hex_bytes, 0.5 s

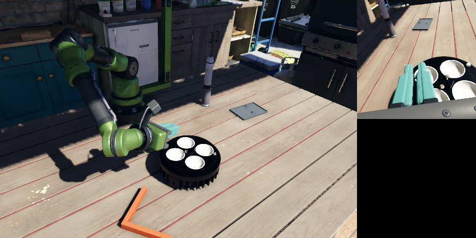R -3 437 607, 57 34 75, 80 -1 -60, 8. Camera 590, 2 55 83, 100 -4 0

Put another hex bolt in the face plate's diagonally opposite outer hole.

5F47698087CA86282EFF8
